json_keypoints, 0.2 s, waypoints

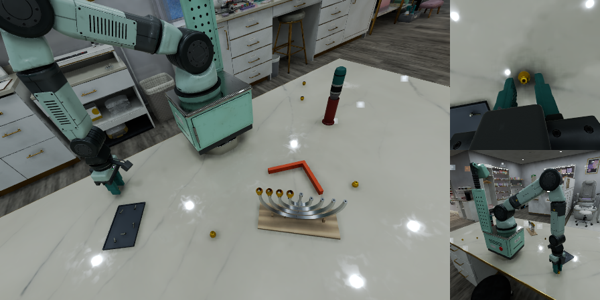R 4 -433 781, -7 -12 -99, -87 50 0, 29. Camera 637 -253 1330, -67 29 -68, 51 84 -15
{"arm": {"points": [12.6, -418.8, 899.9, 25.9, -445.1, 781.0, -16.9, -420.6, 781.0]}}

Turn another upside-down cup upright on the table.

{"arm": {"points": [12.1, -419.5, 893.9, 18.9, -442.3, 775.0, -10.9, -425.2, 775.0]}}
